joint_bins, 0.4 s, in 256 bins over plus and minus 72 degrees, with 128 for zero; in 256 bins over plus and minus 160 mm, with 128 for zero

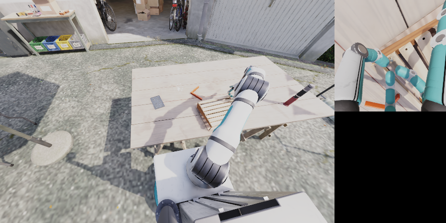R joints 46 61 54 0 66 -141, 552 -514 857, -1 0 -100, -8 100 0, 19, tips 0 -17 133, 109 -35 133, 10 14 133, -11 15 134, -112 -37 129. Torso joints 637. Base. Head -11 55. Camera 13 170 1573, 57 -11 -82, -18 -98 0

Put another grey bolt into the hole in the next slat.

126 131 116 128 137 130 21 128 130 126 123 130 133 126 127 127 129 126 126 134 130 133 128 128 128 128 128 128
